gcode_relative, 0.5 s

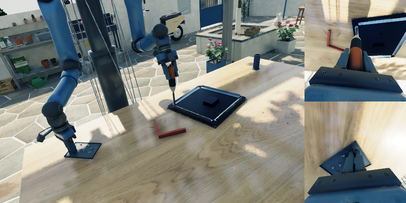R 376 -369 775, -1 0 -100, -91 -42 1, 9. L 405 201 964, 30 -1 -95, 6 100 0, 39. Base. Camera 1183 -272 1342, -80 35 -49, 47 87 -16

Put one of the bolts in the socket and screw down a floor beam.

T1 G91 G1 X0.3 Y-0.1 Z0.0 A-0.2 B0.1 C-0.1 S0.0
T2 G91 G1 X0.0 Y0.0 Z0.0 A0.0 B0.0 C0.0 S29.4
